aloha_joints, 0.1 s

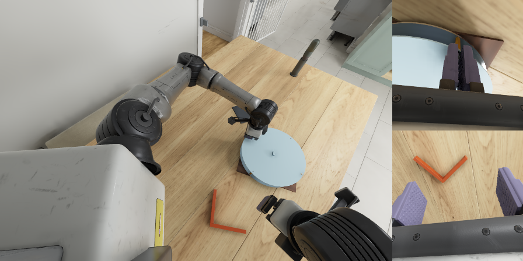R joints 85 14 -77 122 82 -99 67, 362 38 274, 13 11 -98, 64 -77 0, 94. L joints 44 66 -61 111 -111 84 17, 433 371 63, -1 0 -100, 43 90 0, 5. Torso joints 542. Base. Camera 165 66 674, 4 49 -87, 100 -8 0
[0.770, 1.145, -1.057, 1.942, -1.939, 1.467, 0.289, 0.05, 1.478, 0.237, -1.346, 2.136, 1.438, -1.722, 1.165, 1.00, 0.542, 0.000, 0.000, 0.000]

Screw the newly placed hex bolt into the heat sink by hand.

[0.815, 1.154, -1.121, 1.942, -1.933, 1.442, -0.186, 0.00, 1.477, 0.238, -1.347, 2.137, 1.436, -1.721, 1.165, 1.00, 0.542, 0.000, 0.000, 0.000]
